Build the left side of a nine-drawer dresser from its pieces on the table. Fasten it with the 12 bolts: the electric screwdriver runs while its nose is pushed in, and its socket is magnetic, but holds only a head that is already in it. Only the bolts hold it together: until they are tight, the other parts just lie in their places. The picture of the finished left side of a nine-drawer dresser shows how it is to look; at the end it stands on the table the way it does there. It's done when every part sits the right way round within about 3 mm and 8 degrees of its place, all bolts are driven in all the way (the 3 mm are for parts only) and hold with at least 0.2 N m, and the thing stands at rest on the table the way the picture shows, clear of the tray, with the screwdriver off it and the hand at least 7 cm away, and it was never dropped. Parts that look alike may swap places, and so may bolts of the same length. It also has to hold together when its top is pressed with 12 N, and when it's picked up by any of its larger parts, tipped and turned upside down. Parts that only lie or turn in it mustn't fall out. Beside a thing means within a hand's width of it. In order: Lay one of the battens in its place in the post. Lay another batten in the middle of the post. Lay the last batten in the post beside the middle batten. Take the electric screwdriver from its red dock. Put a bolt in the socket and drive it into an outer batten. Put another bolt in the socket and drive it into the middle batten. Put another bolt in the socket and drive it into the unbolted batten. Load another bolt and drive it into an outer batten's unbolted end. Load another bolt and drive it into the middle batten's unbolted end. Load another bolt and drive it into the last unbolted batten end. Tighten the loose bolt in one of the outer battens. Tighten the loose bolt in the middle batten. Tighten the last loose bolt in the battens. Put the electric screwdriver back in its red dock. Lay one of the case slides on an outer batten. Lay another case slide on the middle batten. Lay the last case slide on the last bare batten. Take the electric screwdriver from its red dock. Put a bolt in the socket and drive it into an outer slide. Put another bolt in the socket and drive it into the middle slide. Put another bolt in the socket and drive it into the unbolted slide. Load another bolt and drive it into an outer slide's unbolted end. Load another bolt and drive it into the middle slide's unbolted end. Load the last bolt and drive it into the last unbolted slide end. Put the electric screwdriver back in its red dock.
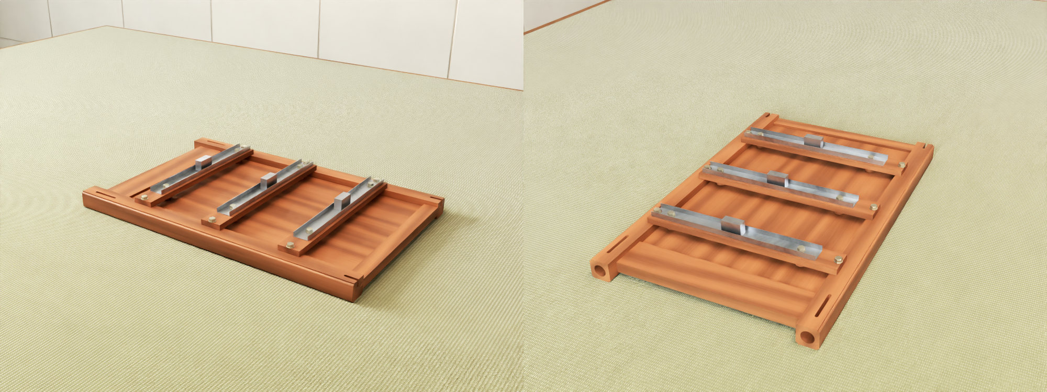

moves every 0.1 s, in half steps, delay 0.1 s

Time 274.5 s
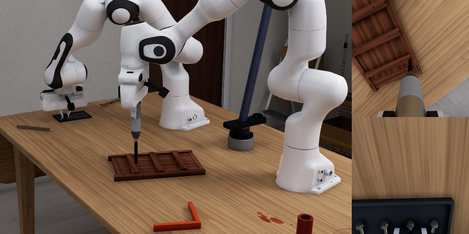C518 R384695837500600500412500453002e450562790 L473639680501600499481499402032e578536666

hold
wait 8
L500500500
L498502499
L498506499
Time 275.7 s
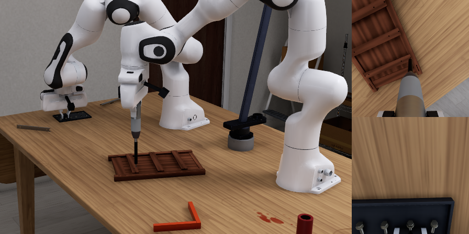C518 R384695837500600500412500453002e450562790 L472640680501600499481499402032e578536665

L498510501
L499512502
L500512500
L500508500
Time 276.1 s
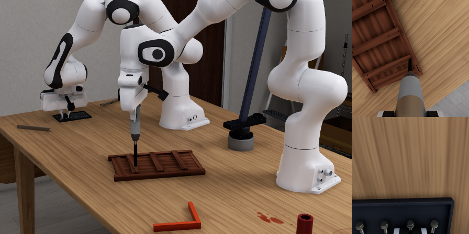C518 R384695837500600500412500453002e450562790 L472642680501600499481499402032e576537664

L502506501
hold
L500500500
hold
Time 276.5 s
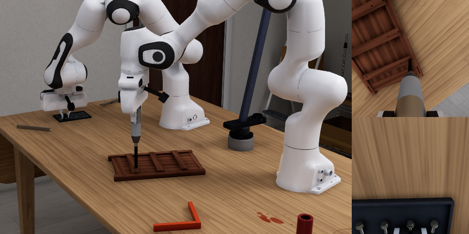C518 R384695837500600500412500453002e450562790 L472644680501600499481499402032e576537663

hold
hold
hold
hold
hold
hold
hold
hold
L498498499
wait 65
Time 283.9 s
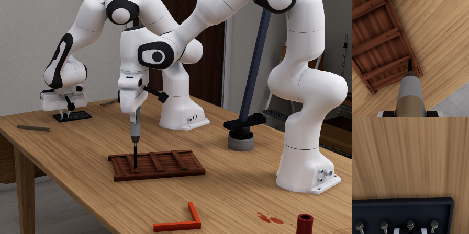C518 R384695837500600500412500453002e450562790 L472643680501600499481499402032e576537663

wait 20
L500500500
L500502500
L500504500
L500504500
L500504500
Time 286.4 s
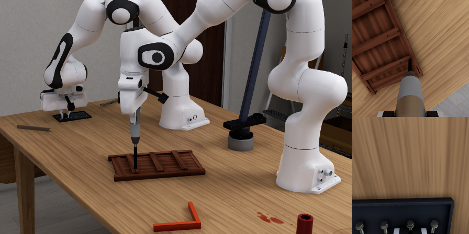C518 R384695837500600500412500453002e450562790 L472644680501600499481499402032e575538663

hold
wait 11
L501500498
L501502498
hold
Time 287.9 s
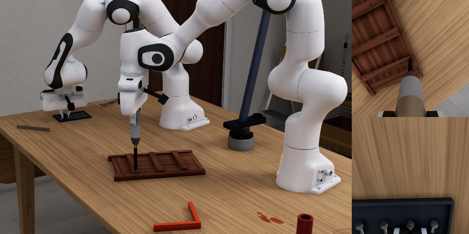C518 R384695837500600500412500453002e450562790 L472645680501600499481499402032e575538662

L500502500
L500502500
L500502500
hold
hold
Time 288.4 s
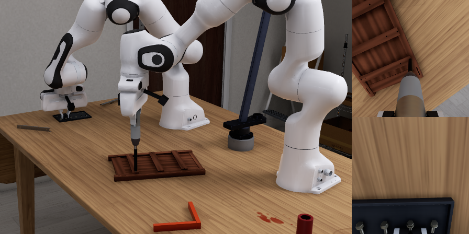C518 R384695837500600500412500453002e450562790 L472646680501600499481499402032e575538662

L500502500
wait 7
L500500500
L500498500
L500496500
hold
L499496502
L498496501
L497496503
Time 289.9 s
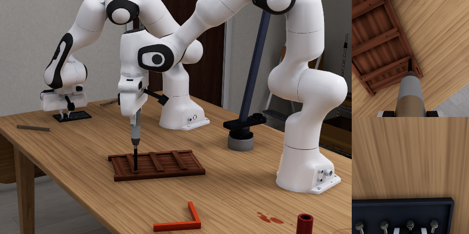C518 R384695837500600500412500453002e450562790 L472645680501600499481499402032e575538662

hold
hold
L500500500
L500502500
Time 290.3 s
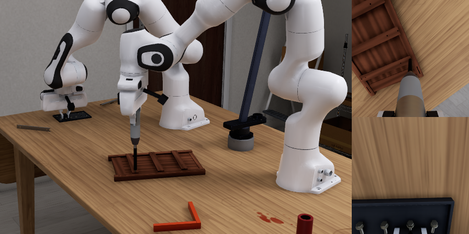C518 R384695837500600500412500453002e450562790 L472645680501600499481499402032e575538662

L501502498
hold
L500500500
L500500500
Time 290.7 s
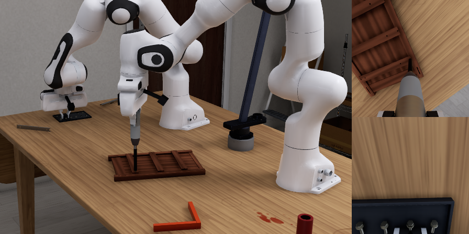C518 R384695837500600500412500453002e450562790 L472646680501600499481499402032e574538662

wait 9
L500498500
L500496500
hold
L500496500
hold
L502496499
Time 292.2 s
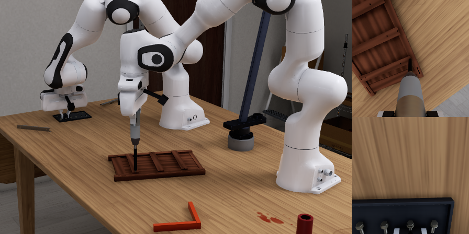C518 R384695837500600500412500453002e450562790 L472645680501600499481499402032e575538662

hold
L500498500
hold
L500500500
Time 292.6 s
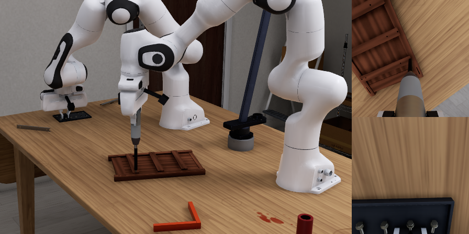C518 R384695837500600500412500453002e450562790 L472645680501600499481499402032e575538662

L500502500
hold
hold
hold
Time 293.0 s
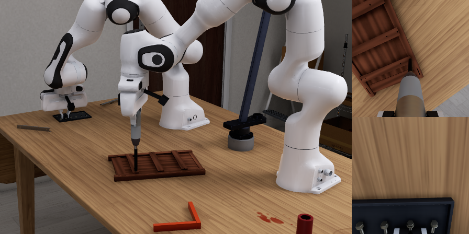C518 R384695837500600500412500453002e450562790 L472646680501600499481499402032e575538662

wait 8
L499500502
hold
L502502501
hold
